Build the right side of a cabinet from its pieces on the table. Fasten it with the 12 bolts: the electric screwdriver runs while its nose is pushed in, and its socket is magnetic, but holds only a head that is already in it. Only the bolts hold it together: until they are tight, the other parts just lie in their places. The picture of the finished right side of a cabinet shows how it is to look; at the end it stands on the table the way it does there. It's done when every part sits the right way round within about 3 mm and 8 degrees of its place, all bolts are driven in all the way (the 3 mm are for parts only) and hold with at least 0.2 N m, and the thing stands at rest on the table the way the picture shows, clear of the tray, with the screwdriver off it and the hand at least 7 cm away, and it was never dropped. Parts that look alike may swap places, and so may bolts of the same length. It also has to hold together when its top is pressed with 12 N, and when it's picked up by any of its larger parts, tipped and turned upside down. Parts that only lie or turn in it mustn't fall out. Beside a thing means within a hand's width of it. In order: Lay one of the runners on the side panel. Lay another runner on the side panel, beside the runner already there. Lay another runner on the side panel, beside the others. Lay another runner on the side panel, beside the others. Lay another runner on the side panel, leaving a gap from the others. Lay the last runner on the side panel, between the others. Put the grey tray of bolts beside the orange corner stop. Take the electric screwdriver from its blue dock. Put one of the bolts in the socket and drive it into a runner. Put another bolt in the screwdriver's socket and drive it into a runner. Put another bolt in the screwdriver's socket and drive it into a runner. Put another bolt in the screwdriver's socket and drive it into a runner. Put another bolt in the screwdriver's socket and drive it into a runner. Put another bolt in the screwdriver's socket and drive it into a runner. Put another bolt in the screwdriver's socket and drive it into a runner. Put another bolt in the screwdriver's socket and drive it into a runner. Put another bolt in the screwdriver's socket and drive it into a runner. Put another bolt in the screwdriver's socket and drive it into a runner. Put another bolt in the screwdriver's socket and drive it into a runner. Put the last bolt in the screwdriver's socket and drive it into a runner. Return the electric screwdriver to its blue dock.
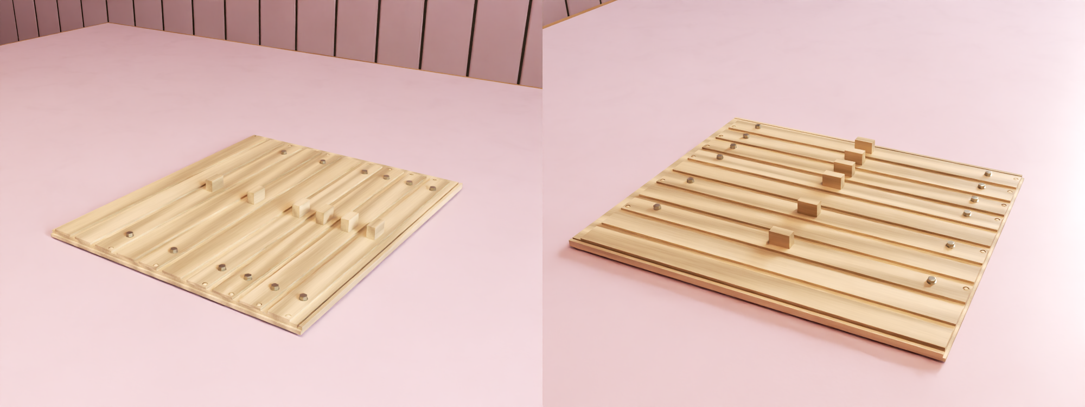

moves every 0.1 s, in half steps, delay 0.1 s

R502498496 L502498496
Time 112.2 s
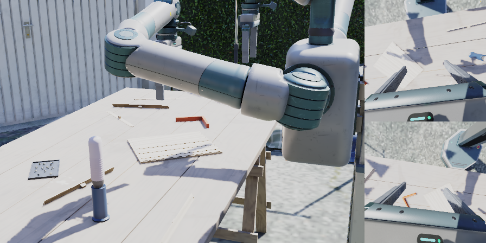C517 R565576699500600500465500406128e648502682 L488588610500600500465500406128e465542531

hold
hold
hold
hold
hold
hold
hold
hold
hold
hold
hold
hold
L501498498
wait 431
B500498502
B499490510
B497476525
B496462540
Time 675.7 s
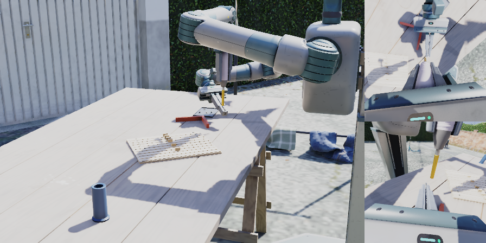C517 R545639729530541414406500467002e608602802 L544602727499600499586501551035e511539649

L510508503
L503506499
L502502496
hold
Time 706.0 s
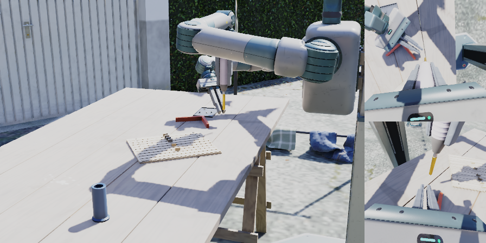C517 R542640739525567430405503469012e608593806 L542606724500600500594500466035e508547647

R474518632572530480500 L436520399500434500500
R474516641581536480500 L434522396500432500500e461508389
R475514644583542485500 L432524395500432500500
R477512645585544491500 L433526397498432499500
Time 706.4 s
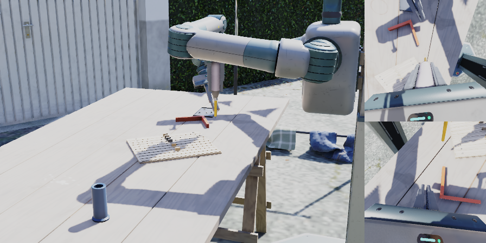C517 R537643760524585454403522489007e604584807 L532610708500600501600500502035e501548629

R477512645584546497500e482454500 L438530404498436499500
R474510646584546502500 L444530414498442499500
R476510638579546508500 L457528434499456502500
R480510626572542511500 L471524454499472502500
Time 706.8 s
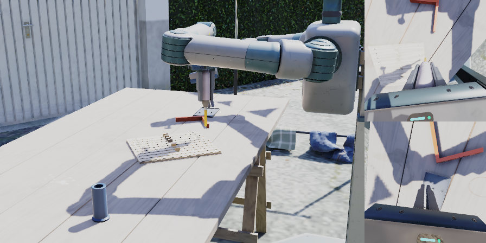C517 R533645785521597492406522526007e602576808 L521615692501600501592499539035e496551611

R484512599556532512500 L485518477499486502500
R489514571540522509500 L496512491500494500500
R493516537523512507500 L499506497
R496512516 L501502498
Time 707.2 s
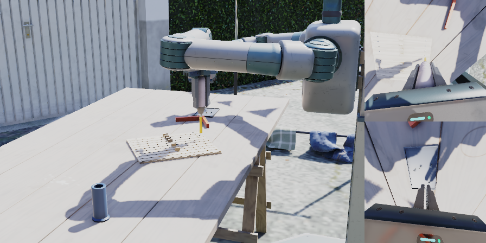C517 R529648803517596522413504550007e601575807 L517619687500600500586500550035e496553605

R499508502
R501504498
hold
hold
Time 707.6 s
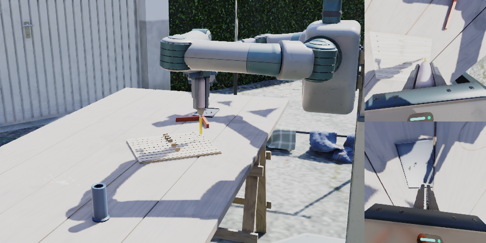C517 R529650806516595527415500552007e601576807 L517620687500600501586500551035e496554604

hold
hold
hold
hold
hold
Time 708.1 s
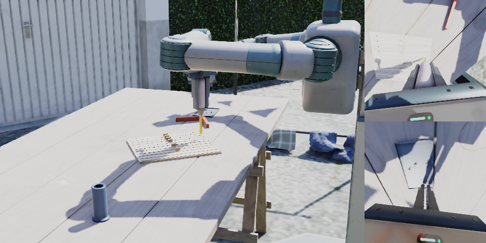C517 R529650806516595527415500552007e601576807 L517620687500600501586500551035e496554604

hold
hold
hold
hold
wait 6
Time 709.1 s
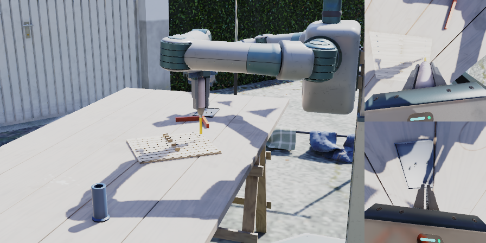C517 R529650806516595527415500552007e601576807 L517620687500600501586500551035e496554604

hold
hold
hold
hold
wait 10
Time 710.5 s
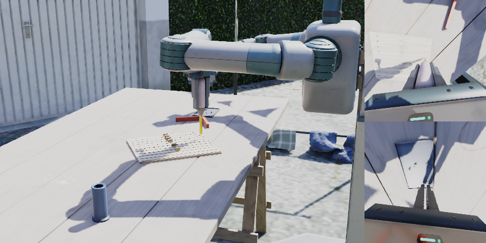C517 R529650806516595527415500552007e601576807 L517620687500600501586500551035e496554604

hold
hold
hold
hold
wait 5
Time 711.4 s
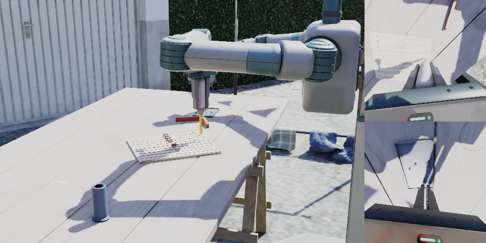C517 R529650806516595527415500552007e601576807 L517620687500600501586500551035e496554604

hold
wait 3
R501498498 L500498500
R501500498 L497500501
R501504498 L496504504
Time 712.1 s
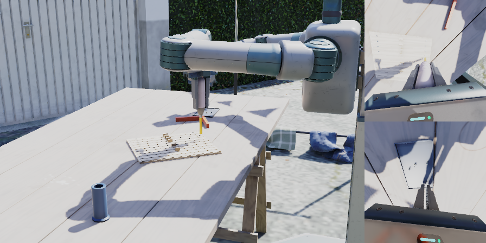C517 R529650806516595527415500552007e601576807 L517620687500600501586500551035e496554604

R501506498 L492508507
R499508497 L494510508
R499508497 L496510504
R501508498 L499508502
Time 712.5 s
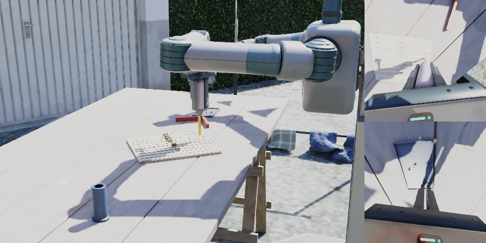C517 R529651806516595527415500552007e601577807 L515622688500600501586499551035e496555605

R501506498 L501506498
R501504498
hold
hold
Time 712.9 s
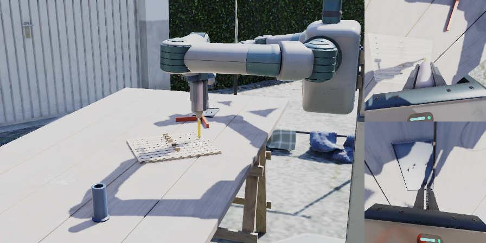C517 R528653806516595527415500552007e600577807 L515624689500600501586499551035e496556606

hold
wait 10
R502498496 L501498498
L501500498
R502496496 L500504500
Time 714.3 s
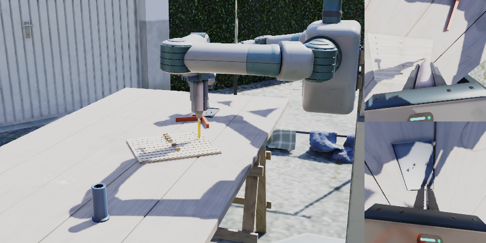C517 R528653806516595527415500552007e600578807 L515624689500600501586500551035e496556606

L501506498
R502496496 L500508496
R502498496 L503510495
L503510495
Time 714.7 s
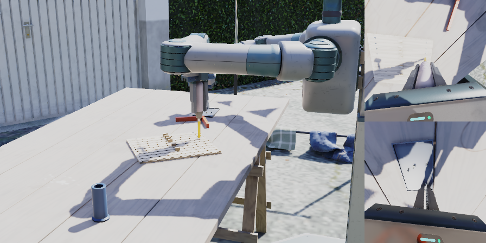C517 R529653806516595527415500552007e600577807 L515625689500600500586500551035e496557606

L504508497
R501498498500500500503 L503508499
R501498498500500500503
R501498498500500500503 L500508500
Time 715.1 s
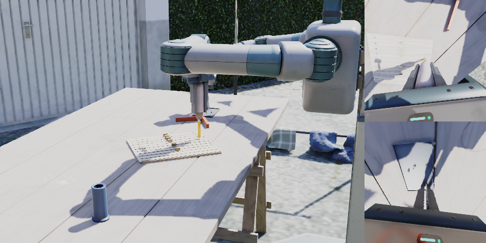C517 R529653805516595527415500552007e600578806 L515625689500600501586500551035e496557606

R501498498500500500497 L499508497
R501498498500500500491 L500508496
hold
hold
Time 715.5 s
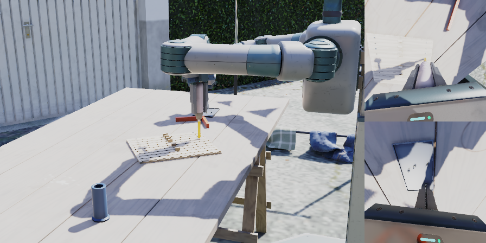C517 R529653805516595527415500552002e600578806 L515626689500600500586500551035e496557606

hold
hold
hold
hold
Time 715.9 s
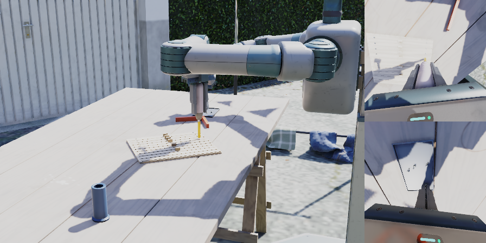C517 R529653805516595526415500552002e600578806 L515626689500600501586499551035e496557606

L502508496
hold
hold
hold
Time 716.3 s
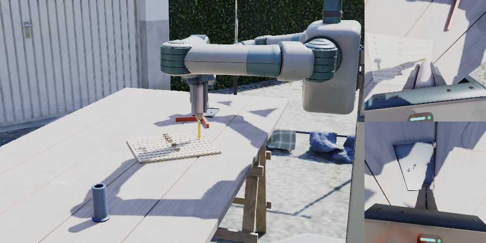C517 R529653805516595526415500552002e600578806 L515626689500600501586499551035e496557606

hold
hold
R501496498
R501494498
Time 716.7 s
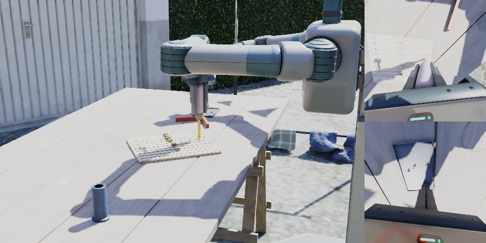C517 R529653805516595526415500552002e600578806 L515626689500600501586499551035e496557606

R501488498
R502484496
R501482498
R501482498
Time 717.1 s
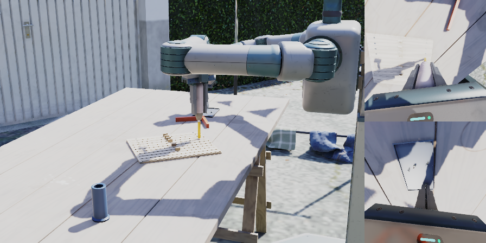C517 R529652805516595527415500552002e600577807 L515626689500600501586499551035e496558606

R501484498e492488498
R501488498
hold
hold
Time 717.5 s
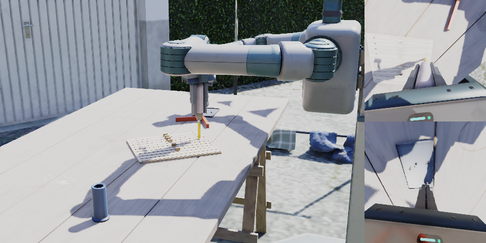C517 R529650805516595527415500552002e600575807 L515626689500600501586499551035e496557606

L499506497
hold
hold
L502506496
